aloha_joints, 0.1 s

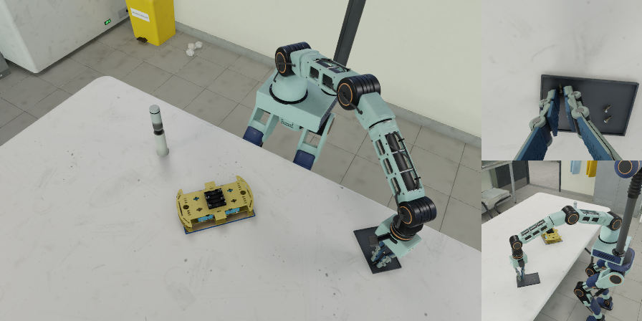R joints -55 65 -5 49 5 66 77, 437 536 783, 0 0 -100, -43 -90 1, 11. Torso joints 279. Base. Camera 1087 396 1830, -55 -31 -77, -52 85 3
[-0.957, 1.139, -0.087, 0.853, 0.085, 1.156, 1.337, 0.08, 0.279, 0.000, 0.000, 0.000]

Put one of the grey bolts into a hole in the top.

[-0.957, 1.138, -0.086, 0.864, 0.086, 1.140, 1.334, 0.08, 0.279, 0.000, 0.000, 0.000]
